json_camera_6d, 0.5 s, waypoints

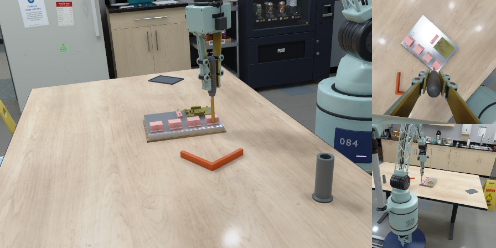R 81 -139 1316, 6 92 38, 73 -30 61, 31. Base. Camera 550, -6 -92 -38
{"arm": {"position": [0.081, -0.139, 1.316], "rotation": [-0.679, -0.239, 0.694, 0.732, -0.299, 0.613], "gripper": 0.031}, "base": [0.000, 0.000, 0.000]}

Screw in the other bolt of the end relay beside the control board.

{"arm": {"position": [0.082, -0.134, 1.317], "rotation": [-0.685, -0.233, 0.690, 0.725, -0.303, 0.618], "gripper": 0.000}, "base": [0.000, 0.000, 0.000]}
